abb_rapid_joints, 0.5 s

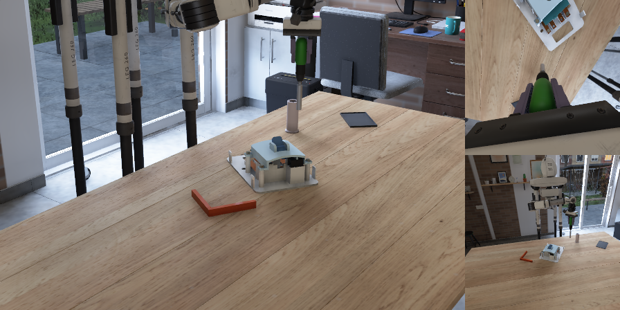R joints 46 98 -77 124 104 -96 138, 610 114 293, 0 0 -100, -85 -53 0, 34. Torso joints 690. Base. Camera 1661 -1575 779, -57 73 -37, 79 61 0
MoveAbsJ [46.0,97.8,-76.7,123.9,104.0,-96.4,137.6], vmax, fine, tool0;
g_MoveTo 34.1;
Set_torso [689.9];
Set_base [0.0,0.0,0.0];

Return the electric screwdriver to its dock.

MoveAbsJ [31.2,100.2,-74.1,128.0,107.9,-95.4,137.3], vmax, fine, tool0;
g_MoveTo 24.1;
Set_torso [688.8];
Set_base [0.0,0.2,0.0];
